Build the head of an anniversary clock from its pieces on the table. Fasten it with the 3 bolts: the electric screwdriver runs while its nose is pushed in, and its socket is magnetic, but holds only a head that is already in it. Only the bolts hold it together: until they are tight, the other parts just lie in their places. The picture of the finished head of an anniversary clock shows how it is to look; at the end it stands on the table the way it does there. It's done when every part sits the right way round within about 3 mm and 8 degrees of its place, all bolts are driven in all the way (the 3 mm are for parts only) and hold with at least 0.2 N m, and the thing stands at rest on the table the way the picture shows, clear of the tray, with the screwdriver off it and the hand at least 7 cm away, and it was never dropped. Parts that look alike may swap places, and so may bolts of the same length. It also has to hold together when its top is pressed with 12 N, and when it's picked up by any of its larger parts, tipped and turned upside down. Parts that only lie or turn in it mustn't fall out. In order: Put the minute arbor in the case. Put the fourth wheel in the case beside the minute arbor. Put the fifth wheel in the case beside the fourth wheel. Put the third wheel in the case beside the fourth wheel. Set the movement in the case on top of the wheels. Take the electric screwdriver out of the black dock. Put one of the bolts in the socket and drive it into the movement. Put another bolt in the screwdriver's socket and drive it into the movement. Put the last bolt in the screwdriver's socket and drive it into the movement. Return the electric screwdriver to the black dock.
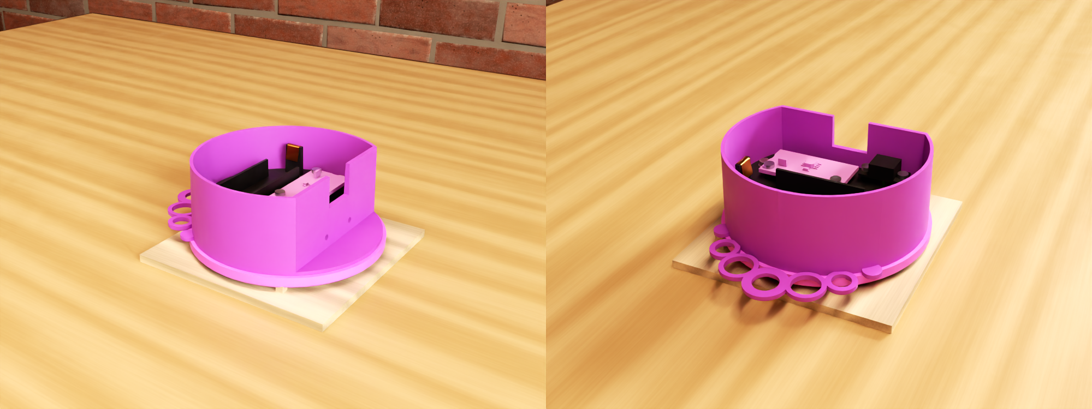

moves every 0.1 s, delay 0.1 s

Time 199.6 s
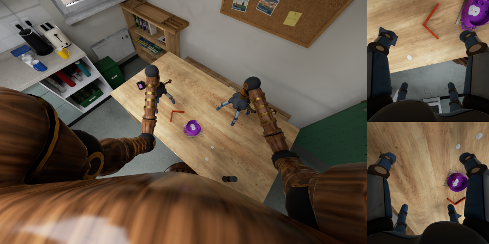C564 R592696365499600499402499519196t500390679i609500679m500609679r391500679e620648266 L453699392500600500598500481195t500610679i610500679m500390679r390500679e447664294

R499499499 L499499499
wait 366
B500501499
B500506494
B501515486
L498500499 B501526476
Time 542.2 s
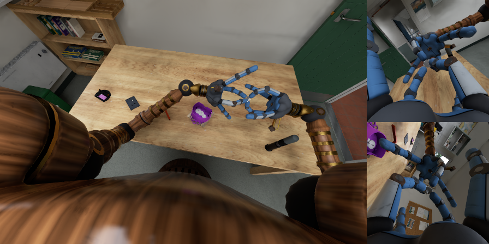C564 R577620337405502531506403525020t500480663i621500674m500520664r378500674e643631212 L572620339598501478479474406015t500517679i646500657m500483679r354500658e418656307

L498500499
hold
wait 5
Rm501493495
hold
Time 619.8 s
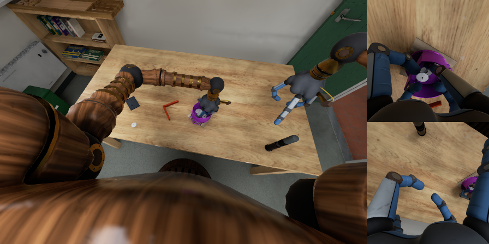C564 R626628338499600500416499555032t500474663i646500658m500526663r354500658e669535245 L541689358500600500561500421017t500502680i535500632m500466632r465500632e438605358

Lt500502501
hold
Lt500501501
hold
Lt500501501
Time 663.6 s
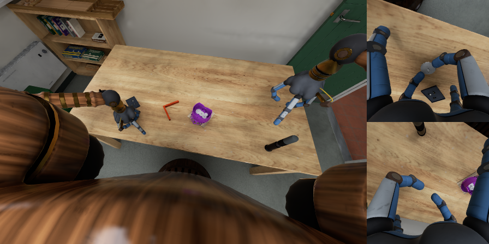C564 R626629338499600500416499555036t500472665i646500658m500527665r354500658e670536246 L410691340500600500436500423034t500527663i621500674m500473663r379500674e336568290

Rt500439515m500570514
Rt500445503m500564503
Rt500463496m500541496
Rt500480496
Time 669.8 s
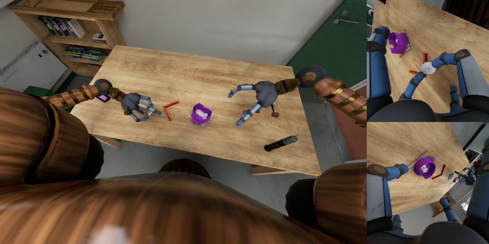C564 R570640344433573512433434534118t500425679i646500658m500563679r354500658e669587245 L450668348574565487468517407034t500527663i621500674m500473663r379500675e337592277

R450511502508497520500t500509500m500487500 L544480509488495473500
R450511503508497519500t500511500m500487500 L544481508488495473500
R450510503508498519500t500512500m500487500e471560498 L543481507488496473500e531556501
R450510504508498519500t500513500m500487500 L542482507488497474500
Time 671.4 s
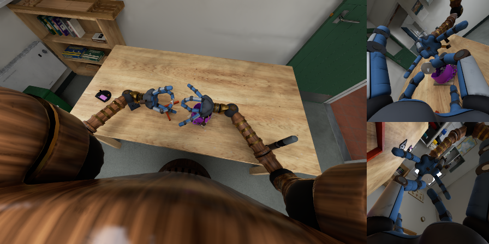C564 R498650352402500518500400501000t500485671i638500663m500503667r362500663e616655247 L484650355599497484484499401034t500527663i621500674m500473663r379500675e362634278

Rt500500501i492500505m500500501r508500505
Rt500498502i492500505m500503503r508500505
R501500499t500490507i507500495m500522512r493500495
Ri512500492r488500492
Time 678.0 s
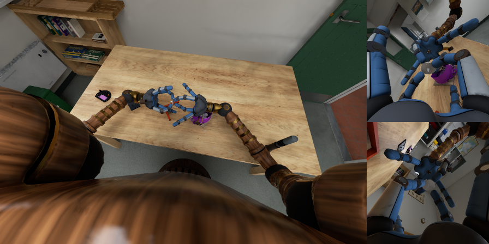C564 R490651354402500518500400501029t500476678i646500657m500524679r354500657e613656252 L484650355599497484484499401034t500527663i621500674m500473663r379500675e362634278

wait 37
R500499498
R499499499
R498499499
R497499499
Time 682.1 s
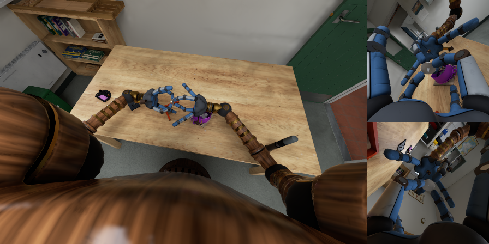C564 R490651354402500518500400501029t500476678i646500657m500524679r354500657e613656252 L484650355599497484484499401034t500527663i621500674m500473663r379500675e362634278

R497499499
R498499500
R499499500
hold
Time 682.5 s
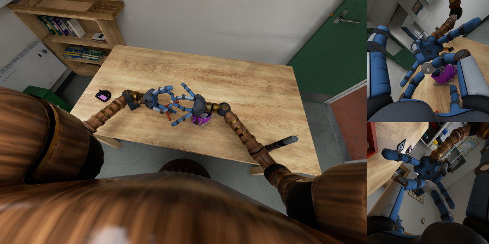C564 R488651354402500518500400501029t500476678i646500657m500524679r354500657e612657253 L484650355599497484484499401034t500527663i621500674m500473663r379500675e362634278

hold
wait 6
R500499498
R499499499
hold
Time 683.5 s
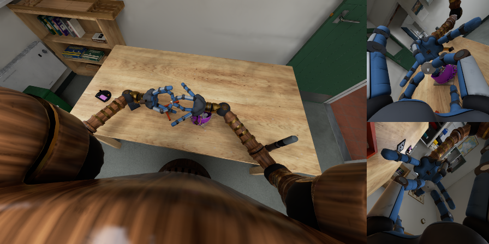C564 R488651354402500518500400501029t500476678i646500657m500524679r354500657e612657253 L484650355599497484484499401034t500527663i621500674m500473663r379500675e362634278

hold
Rt500501501
hold
hold
hold
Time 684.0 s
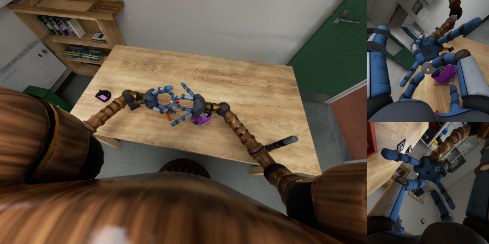C564 R488651354402500518500400501028t500476679i646500657m500524679r354500657e612657253 L484650355599497484484499401034t500527663i621500674m500473663r379500675e362634278

hold
Rt500503500m499498501
Rt500506499m500495500
Rt500506500
Rt500505500m500494499
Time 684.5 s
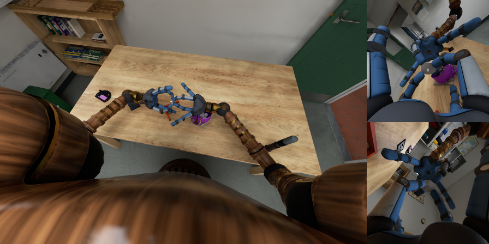C564 R488651354402500518500400501022t500481679i646500657m500522680r354500657e612657253 L484650355599497484484499401034t500527662i621500674m500473663r379500675e362634278

Rt500502499m500495498r501500501 Lt500497499
R499500498t500504497i496500503m500492496r504500503
Ri493500506r507500506
Ri492500506r507500506
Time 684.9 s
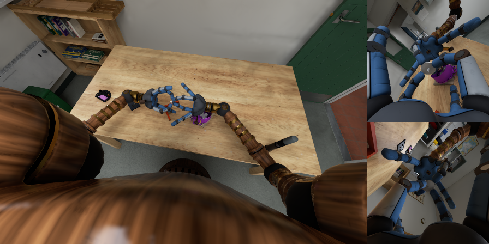C564 R488651354402500518500400501022t500481679i645500658m500522680r355500659e612657253 L484650355599497484484499401034t500527663i621500674m500474662r379500675e362634278

Ri492500506r508500506
Ri492500506 Lt500497498
Ri492500505r504500503
Ri492500505r506500504
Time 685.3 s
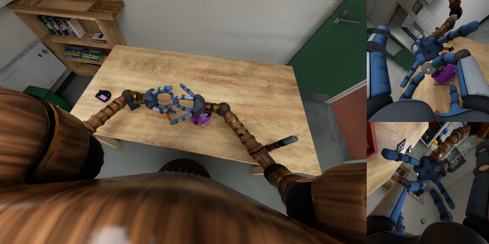C564 R488651354402500518500400501022t500481679i634500667m500522680r366500667e612657253 L484650355599497484484499401034t500527663i621500674m500474662r379500675e362634278

hold
Ri497500502r503500502
Rr503500501
Rr502500501
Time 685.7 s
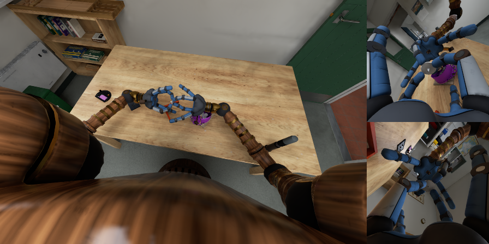C564 R488651354402500518500400501022t500481679i627500671m500522680r374500671e612657253 L484650355599497484484499401034t500527663i621500674m500474662r379500675e362634278

Rr503500501
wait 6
Lm501504498
Lt500499499m500502499
Lt500501500m500499500
hold
R500499499 Lt500502500m500498500
Lt500503500m500497500
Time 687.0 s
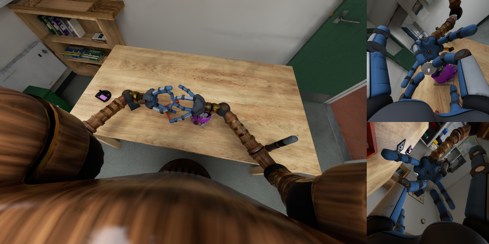C564 R488651354402500518500400501022t500481679i627500671m500522680r374500671e612657253 L484650355599497484483499401036t500528663i621500674m500473662r379500675e362634278

Lt500504500m500496500
Li503500498r497500498
Li513500492r487500492
Li515500491m500499501r484500490
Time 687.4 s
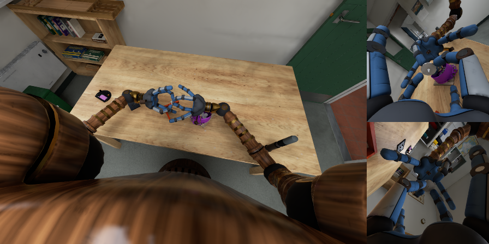C564 R488651354402500518500400501022t500481679i627500671m500522680r374500671e612657253 L484650355599497483483499401043t500532663i625500672m500469662r375500672e362634278

Li513500491r485500490
Li510500493r488500491
Li508500494r491500493
Li506500496
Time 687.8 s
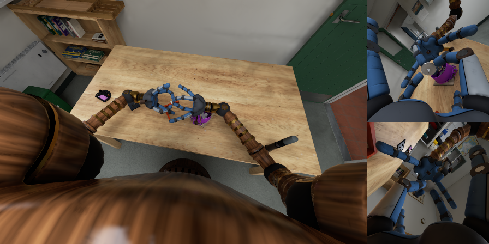C564 R488651354402500518500400501022t500481679i627500671m500522680r374500671e612657253 L484650355599497484483499401044t500532663i640500662m500468663r358500661e362634278

Li505500496
hold
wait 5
Lr500500499
hold
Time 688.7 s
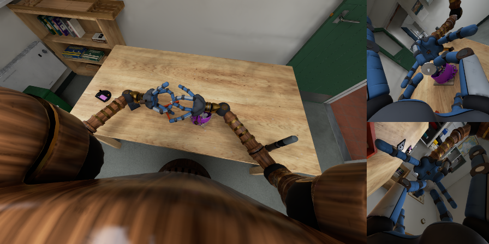C564 R488651354402500518500400501022t500481679i627500671m500522680r374500671e612657253 L484650355599497484484499401044t500532663i646500658m500468663r355500658e362634278

Lr498500498
hold
hold
hold
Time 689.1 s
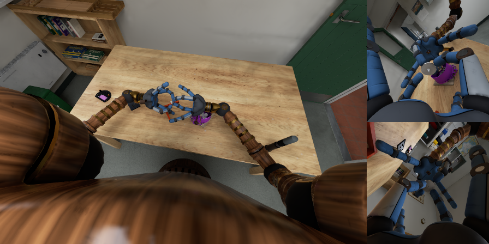C564 R488651354402500518500400501022t500481679i627500671m500522680r374500671e612657253 L484650355599497484484499401044t500532663i646500658m500468663r356500659e362634278

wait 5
L500499499
L498499499
L495500500
L490500501500500501500
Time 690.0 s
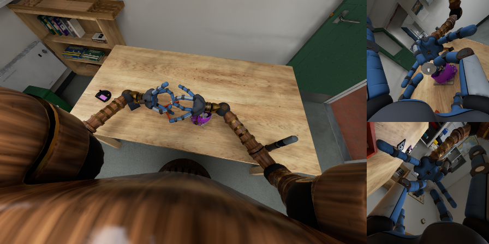C564 R488651354402500518500400501022t500481679i627500671m500522680r374500671e612657253 L483651355599497484484499401044t500532663i646500658m500468663r356500659e362633278

L485499502500500502500
R503500498500500499500 L479496504501500506500e484480505
R506500498499500498500 L474492506502500511500
R512501498497500495500 L470488508503501517500
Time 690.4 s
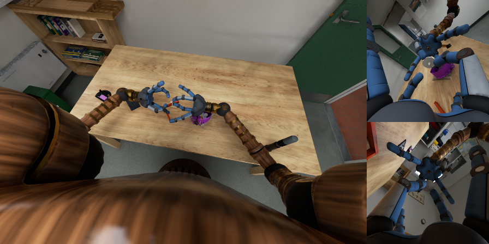C564 R489651354402502518498400502022t500481679i627500671m500522680r374500671e614656253 L474649357599506484484499401044t500532663i646500658m500468663r355500659e356625278

R517502498495499490500 L467486509504501522500
R522504498492500484500e532476516 L467484511505500526500e473448512
R525506498490500479500e532472519 L466482512505500528500e481459509
R525507499488501476500e528471526 L466482511505500529500e488467511
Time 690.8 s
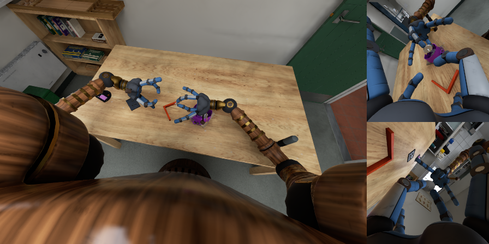C564 R497654353405525516476404513022t500481679i627500671m500522680r374500671e627646258 L459644362589543485483499401044t500532663i646500657m500468663r355500659e344604283

R525508500487502473500e528464536 L467483512505500529500e491469514
R525510501487503471500 L467483512505500530500e490456521
R525510502487504470500 L467483512505500530500
R525509502487505470500 L467482512505500530500
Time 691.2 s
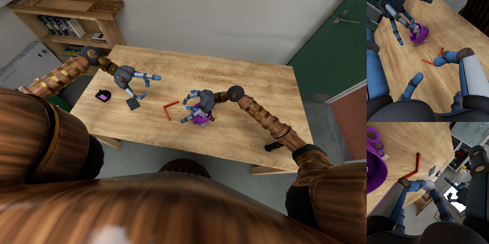C564 R509660354425565511441426532022t500481679i627500671m500522680r374500671e638628276 L442638368562578490484499401044t500532663i646500657m500468663r355500659e339584290

R525509501488506470500 L468482511505500530500e499426529
R524509500489506469500 L469484510505501530500
R524510500489506469500 L471486510504501528500
R524511501490507469500 L475487509504500524500
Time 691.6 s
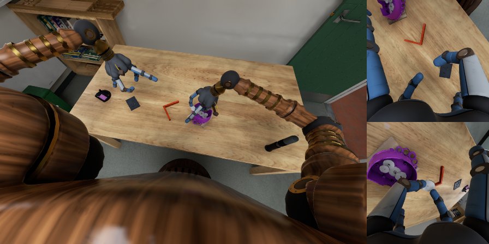C564 R521665354461592502420465548021t500481679i627500671m500522680r374500671e637608299 L427632373523597496484500401044t500532663i646500657m500468663r355500659e340555300

R523511501491507470500e473460550 L480490507503500519500
R519509500493506474500 L486493504502500514500
R516508499495505478500e474470535 L491495502502500509500
R512507498496503484500
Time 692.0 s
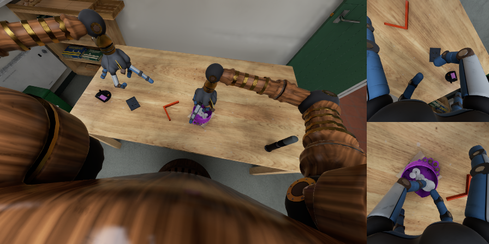C565 R531670354498600494419502558021t500481679i627500671m500522680r374500671e627594316 L419630376501600500484500401044t500532663i646500657m500468663r355500659e344544305

R508504499498502490500e485486516 L500498499
R504502498
hold
hold
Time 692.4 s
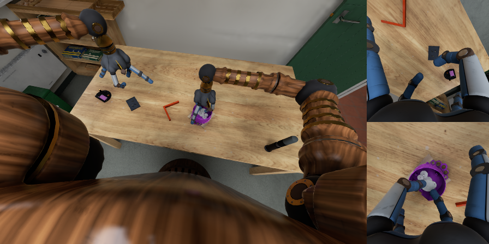C565 R533672355507599492420510560021t500481679i627500671m500522680r374500671e624590320 L419630376501600500484500401044t500532663i646500657m500468663r355500659e344544306

hold
hold
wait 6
R501499499500500499500
hold
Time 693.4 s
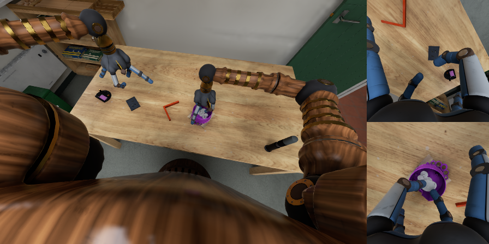C565 R533672354507599492420510560021t500481679i627500671m500522680r374500671e623590321 L419630376501600500484500401044t500532663i646500657m500468663r355500659e344544306

R500500499500500500500
hold
hold
hold
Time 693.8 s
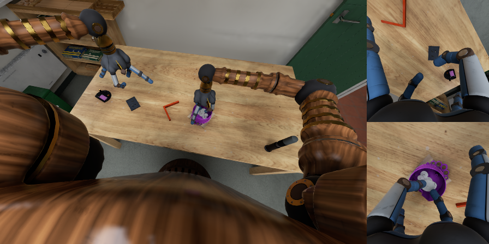C565 R533672354508599492420511559021t500481679i627500671m500522680r374500671e623590321 L419630376501600500484500401044t500532663i646500657m500468663r355500659e344544306

hold
R501499499
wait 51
R501500499
R501503499
R500507498499500500500
R500513498
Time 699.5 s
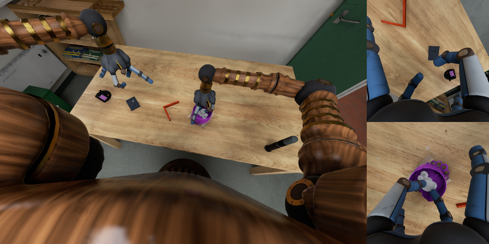C565 R533674354508599491420511559021t500481679i627500671m500522680r374500671e623591321 L419630376501600500484500401044t500532663i646500657m500468663r355500659e344544306

R500517499
R500520500501500500500
R500519500
R500517499
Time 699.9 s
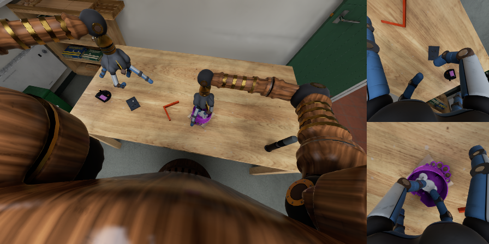C565 R533681355508599491420512559021t500481679i627500671m500522680r374500671e622595320 L419630376501600500484500401044t500532663i646500657m500468663r355500659e344544306

R501514499e497505500
R501512499
R500510499
R500507499
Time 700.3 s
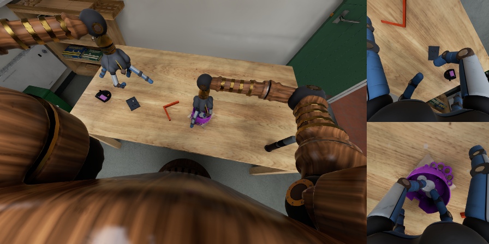C565 R533688355508599491420512559021t500481679i627500671m500522680r374500671e621598319 L419630376501600500484500401044t500532663i646500657m500468663r355500659e344544306

R501503499
R501501499
hold
hold
hold
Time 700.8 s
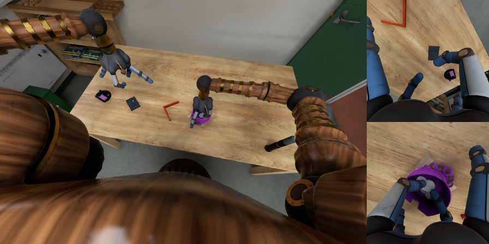C565 R533689355508599492420511559021t500481679i627500671m500522680r374500671e621599319 L419630376501600500484500401044t500532663i646500657m500468663r355500659e344544306

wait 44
R501501499
R501502499
R500503499
R500503499
R501503498
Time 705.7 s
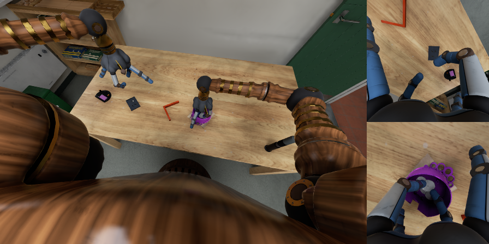C565 R533690355508599492420511559021t500481679i627500671m500522680r374500671e620599319 L419630376501600500484500401044t500532663i646500657m500468663r355500659e344544306

R501502498
R501501499
R500501499
R500501499
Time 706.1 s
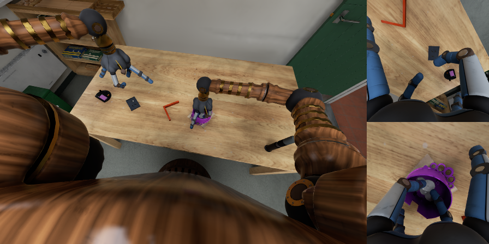C565 R533691355508599492420511559021t500481679i627500671m500522680r374500671e620600319 L419630376501600500484500401044t500532663i646500657m500468663r355500659e344544306

R501501499
R501501499
hold
hold
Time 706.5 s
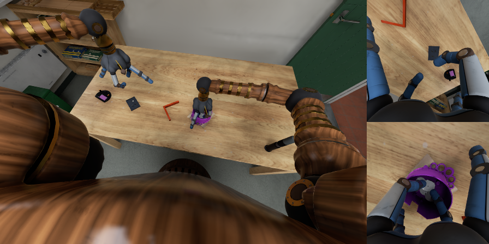C564 R533691355508599492420511559021t500481679i627500671m500521679r374500671e620600319 L419630376501600500484500401044t500532663i646500657m500468663r355500659e344544306

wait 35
R500500499
R500499499
R500498499
R501497499
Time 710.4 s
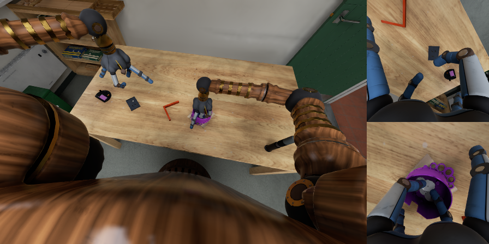C565 R533691355508599492420511559021t500480679i627500671m500521679r374500671e620600319 L419630376501600500484500401044t500532663i646500657m500468663r355500659e344544306

R501496499
hold
hold
hold
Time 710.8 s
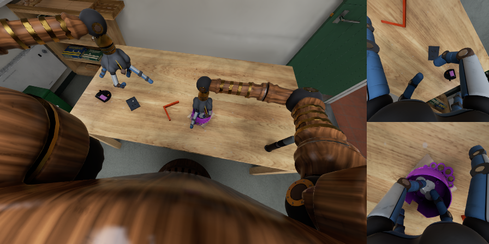C565 R533690355508599492420511559021t500480679i627500671m500521679r374500671e620600319 L419630376501600500484500401044t500532663i646500657m500468663r355500659e344544306

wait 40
R500500498501499500500
R500501497502499500500
R501501497
R501501497501500500500
R501501498
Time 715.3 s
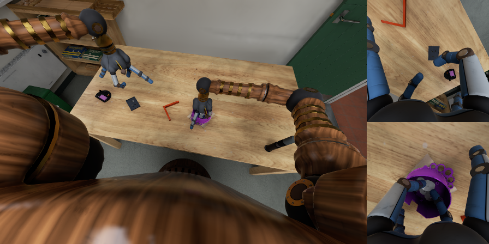C565 R533691354508599493420510559021t500480679i627500671m500521679r374500671e621600318 L419630376501600500484500401044t500532663i646500657m500468663r355500659e344544306

R501501499
R501501499
R500501499
hold
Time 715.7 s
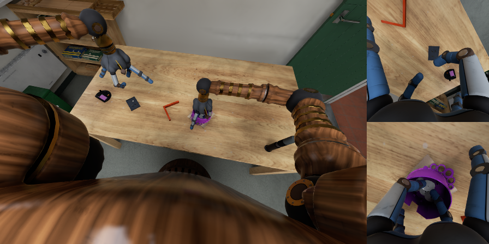C564 R533691354508599494420510559021t500480679i627500671m500521679r374500671e621600318 L419630376501600500484500401044t500532663i646500657m500468663r355500659e344544306

hold
hold
hold
hold
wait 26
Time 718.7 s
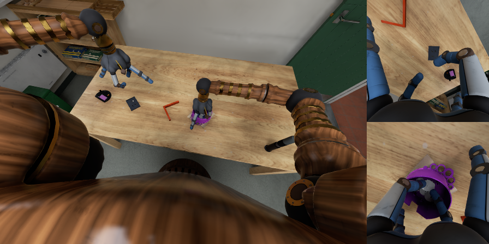C564 R533691354508599494420510559021t500480679i627500671m500521679r374500671e620600318 L419630376501600500484500401044t500532663i646500657m500468663r355500659e344544306

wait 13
R500499499
R500498499
R501497499
hold
